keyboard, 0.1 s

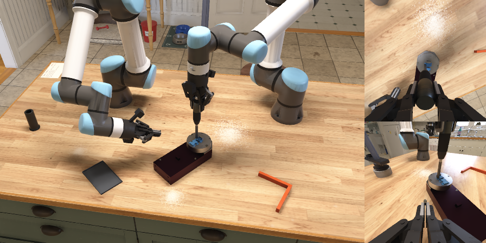R -119 907 1028, 84 44 32, 36 0 -93, 2. L 50 773 1038, 0 100 -1, 78 -1 -63, 30. Camera 1025, -1 64 77, 100 1 0

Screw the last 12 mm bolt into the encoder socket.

R> x2 L> x30
